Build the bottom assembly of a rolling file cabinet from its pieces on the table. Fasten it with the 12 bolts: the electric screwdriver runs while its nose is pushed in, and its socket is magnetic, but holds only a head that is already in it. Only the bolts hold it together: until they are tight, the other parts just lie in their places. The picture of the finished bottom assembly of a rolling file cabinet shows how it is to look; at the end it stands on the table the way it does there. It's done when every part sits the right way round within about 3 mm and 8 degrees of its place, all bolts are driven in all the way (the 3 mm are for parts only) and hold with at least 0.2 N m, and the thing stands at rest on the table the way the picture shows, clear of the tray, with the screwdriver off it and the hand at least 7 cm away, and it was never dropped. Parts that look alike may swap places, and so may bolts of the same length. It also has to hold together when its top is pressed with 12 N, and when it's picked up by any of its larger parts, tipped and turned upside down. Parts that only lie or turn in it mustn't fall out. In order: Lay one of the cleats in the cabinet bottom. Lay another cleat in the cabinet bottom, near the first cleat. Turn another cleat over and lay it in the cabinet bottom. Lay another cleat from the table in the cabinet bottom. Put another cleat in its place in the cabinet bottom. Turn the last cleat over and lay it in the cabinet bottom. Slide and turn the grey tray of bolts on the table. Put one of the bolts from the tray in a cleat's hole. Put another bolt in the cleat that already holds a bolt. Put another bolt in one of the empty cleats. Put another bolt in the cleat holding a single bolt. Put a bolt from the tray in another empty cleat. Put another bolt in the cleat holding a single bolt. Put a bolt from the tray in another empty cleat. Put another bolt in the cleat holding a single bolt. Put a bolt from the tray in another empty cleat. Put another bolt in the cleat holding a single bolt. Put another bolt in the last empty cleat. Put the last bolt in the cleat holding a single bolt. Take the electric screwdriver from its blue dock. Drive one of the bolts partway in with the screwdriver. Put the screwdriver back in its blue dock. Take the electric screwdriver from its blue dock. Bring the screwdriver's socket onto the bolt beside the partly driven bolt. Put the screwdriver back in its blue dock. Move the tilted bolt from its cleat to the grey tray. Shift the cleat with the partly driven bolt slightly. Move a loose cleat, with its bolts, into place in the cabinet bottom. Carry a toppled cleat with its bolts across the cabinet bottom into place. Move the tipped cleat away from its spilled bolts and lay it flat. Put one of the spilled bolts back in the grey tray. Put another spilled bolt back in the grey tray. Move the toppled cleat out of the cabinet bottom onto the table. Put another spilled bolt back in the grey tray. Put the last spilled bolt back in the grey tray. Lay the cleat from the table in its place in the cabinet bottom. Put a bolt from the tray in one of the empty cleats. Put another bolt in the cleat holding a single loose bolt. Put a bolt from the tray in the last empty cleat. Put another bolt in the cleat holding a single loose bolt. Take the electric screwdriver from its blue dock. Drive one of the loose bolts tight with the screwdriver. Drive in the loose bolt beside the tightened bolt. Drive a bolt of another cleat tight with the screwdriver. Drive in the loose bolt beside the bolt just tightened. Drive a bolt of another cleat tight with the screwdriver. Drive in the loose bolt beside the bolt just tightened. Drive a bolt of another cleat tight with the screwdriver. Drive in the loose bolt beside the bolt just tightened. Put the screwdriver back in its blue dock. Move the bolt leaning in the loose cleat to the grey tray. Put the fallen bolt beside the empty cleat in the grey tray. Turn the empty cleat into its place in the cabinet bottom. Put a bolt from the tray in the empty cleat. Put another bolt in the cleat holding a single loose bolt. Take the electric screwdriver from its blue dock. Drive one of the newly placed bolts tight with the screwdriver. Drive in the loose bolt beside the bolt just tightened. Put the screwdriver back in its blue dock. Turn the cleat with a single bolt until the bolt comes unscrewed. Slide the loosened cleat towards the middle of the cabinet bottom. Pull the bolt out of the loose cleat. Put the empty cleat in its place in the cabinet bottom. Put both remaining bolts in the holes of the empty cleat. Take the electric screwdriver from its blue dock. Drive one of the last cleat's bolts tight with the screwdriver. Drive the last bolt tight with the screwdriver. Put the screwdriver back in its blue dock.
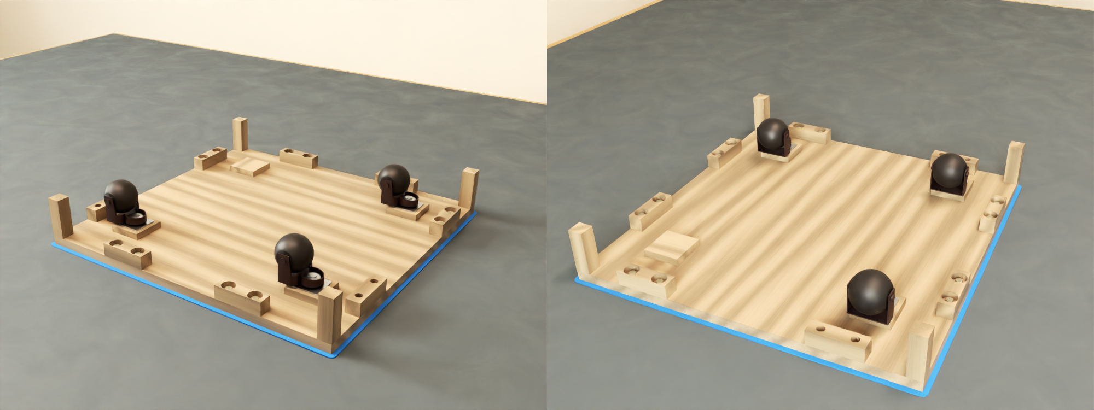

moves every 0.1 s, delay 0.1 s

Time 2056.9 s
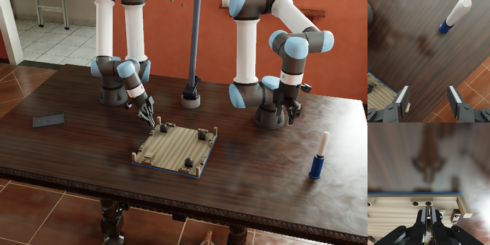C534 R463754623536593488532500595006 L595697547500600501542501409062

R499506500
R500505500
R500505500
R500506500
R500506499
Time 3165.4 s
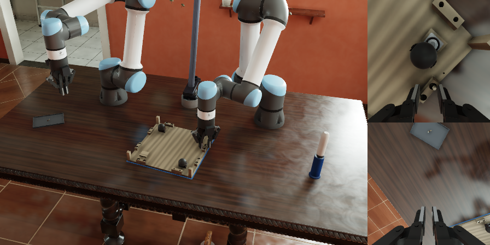C534 R373701607500600500570500571011 L526760588501600501595499532030

L500501499500492500500
hold
hold
hold
L500501499499492500500
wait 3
L500500499
L499500499500492500500
hold
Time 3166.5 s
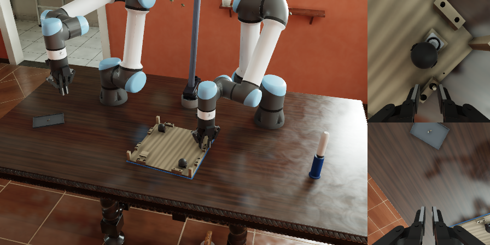C534 R373701607500600500570500571011 L526760588501600501594499534030

L499500498
hold
L499501498
hold
L499501498499492500500
hold
L499500498
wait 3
L499501498
L500501498500492500500
hold
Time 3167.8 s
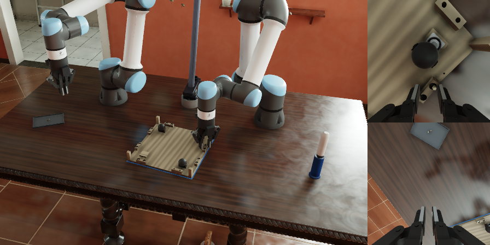C534 R373701607500600500570500571011 L526760588501600501594499535030

hold
L500501499499492500500
hold
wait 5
L500501499499492500500
L500500499
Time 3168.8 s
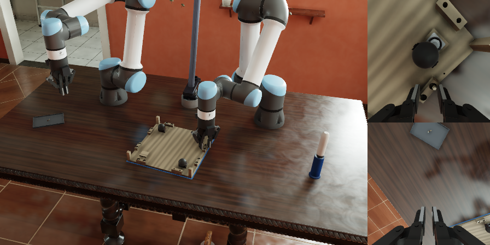C534 R373701607500600500570500571011 L526760588501600501593499536030

hold
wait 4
L500500499500492500500
hold
hold
hold
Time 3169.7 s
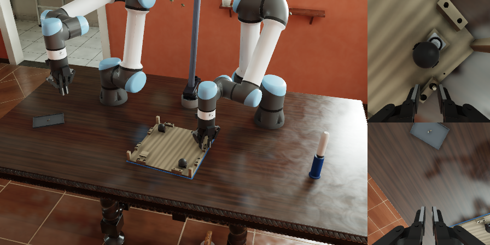C534 R373701607500600500570500571011 L526760588501600501593499537030

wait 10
L500500498499493500500
hold
hold
hold
hold
hold
hold
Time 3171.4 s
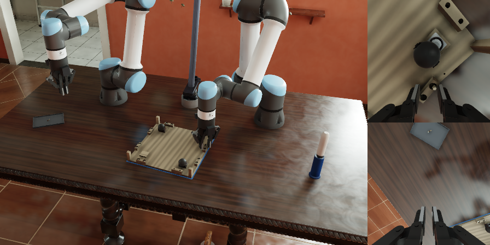C534 R373701607500600500570500571011 L526760588501600501592499539030

hold
hold
hold
hold
hold
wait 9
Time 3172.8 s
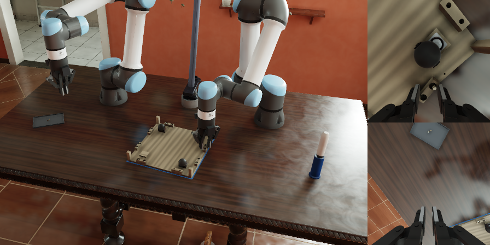C534 R373701607500600500570500571011 L526760588501600501592499540030

hold
hold
hold
hold
hold
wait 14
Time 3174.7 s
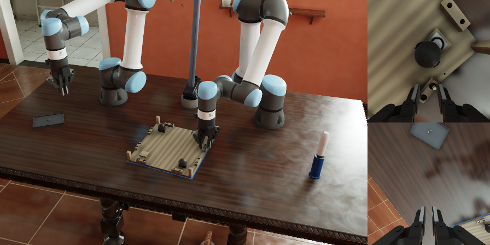C534 R373701607500600500570500571011 L526760588501600501591499541030

hold
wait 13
L499501499500496500500
hold
hold
L499501499499495500500
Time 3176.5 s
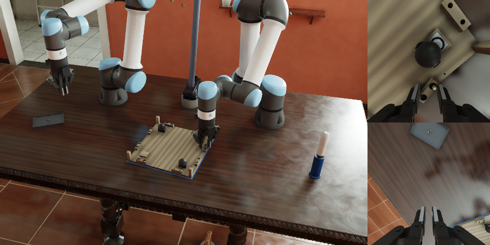C534 R373701607500600500570500571011 L526760588501600501591499541030

hold
L499501499500495501500
L499501499500495501500
hold
L499501499499494500500
hold
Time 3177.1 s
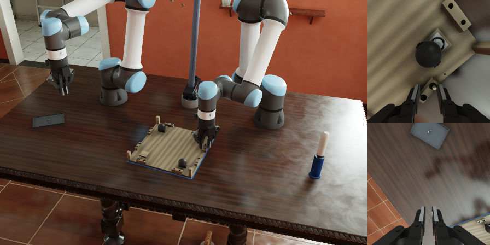C534 R373701607500600500570500571011 L526760588501600501591499542030

hold
L499501499500494500500
hold
L499501499500493500500
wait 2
L500501500
hold
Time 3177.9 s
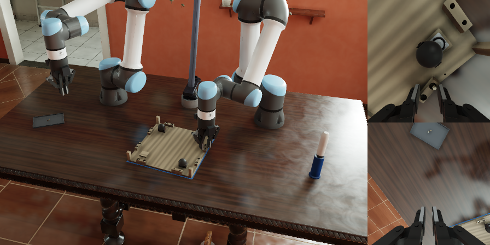C534 R373701607500600500570500571011 L526760588501600501590499544030

hold
L500501500499493500500
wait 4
L500501499
hold
hold
hold
L499501500500494500500
hold
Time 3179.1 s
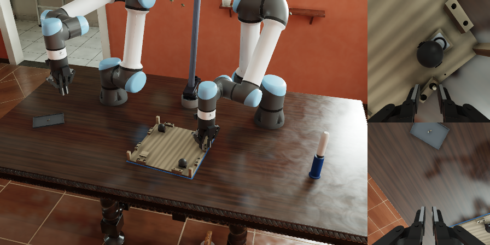C534 R373701607500600500570500571011 L526760588501600501589499545030

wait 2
L499500500500494501500
hold
L499500500499494500500
L499500500499493500500
hold
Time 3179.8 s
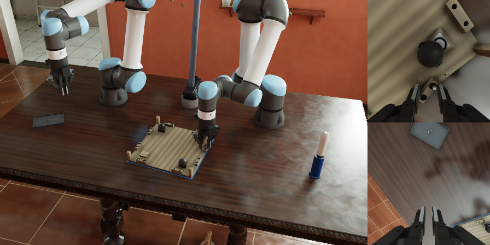C534 R373701607500600500570500571011 L526760588501600500589499546030

L500500499
hold
L499500499
hold
L499501499
hold
L499501499500494500500
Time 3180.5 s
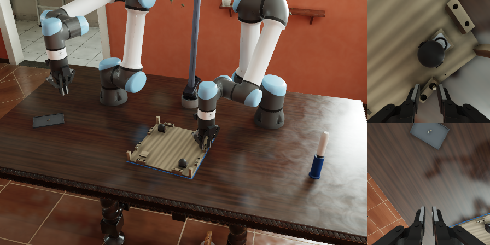C534 R373701607500600500570500571011 L526760588501600501588499547030

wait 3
L499501500500494500500
hold
L500501500
L500501500500494501500
hold
L500501500499494500500
hold
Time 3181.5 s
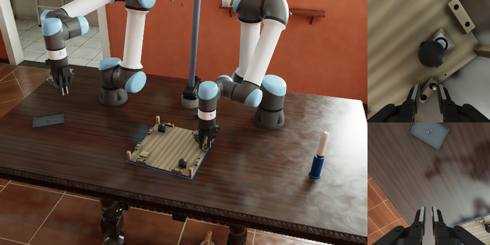C534 R373701607500600500570500571011 L526760588500600501588499547030

hold
L500501499500493500500
hold
hold
L500501500
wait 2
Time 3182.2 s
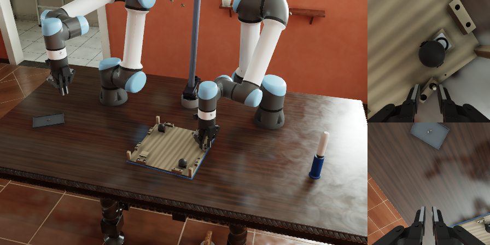C534 R373701607500600500570500571011 L526760588501600501587499549030

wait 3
L500501500500494500500
hold
hold
L500501500500494500500
hold
hold
L500501499499494500500
hold
hold
L500501499500494500500
hold
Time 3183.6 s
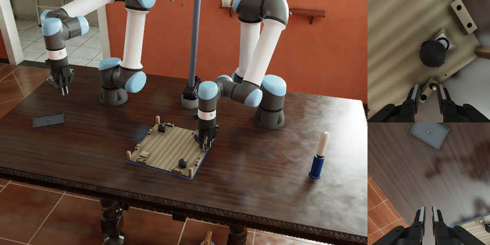C534 R373701607500600500570500571011 L526760588500600501587499550030

L500501499499494500500
hold
hold
L500501499500494500500
hold
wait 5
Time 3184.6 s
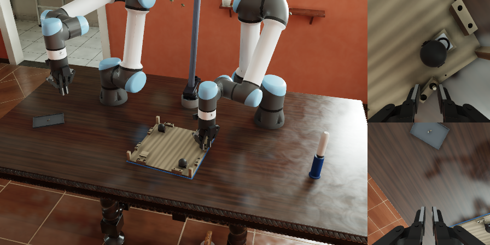C534 R373701607500600500570500571011 L526760588500600501586499551030

hold
hold
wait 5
L499501499499495500500
hold
hold
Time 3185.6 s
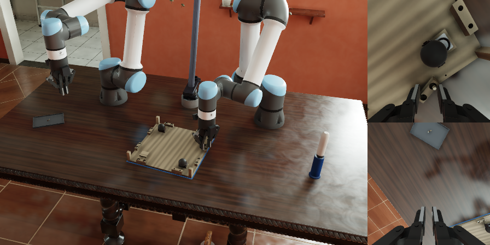C534 R373701607500600500570500571011 L526760588501600501585499552030

L499501499500494500500
hold
hold
L500501499499494500500
hold
L500501500500493500500
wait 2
L500501500499493500500
hold
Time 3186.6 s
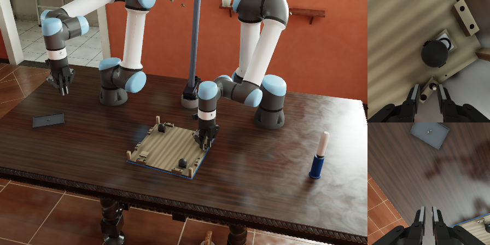C534 R373701607500600500570500571011 L526760588501600500584499554030

L500501499
L499501499500493500500
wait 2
L500501499500493500500
hold
L500501500
L500501500499493500500
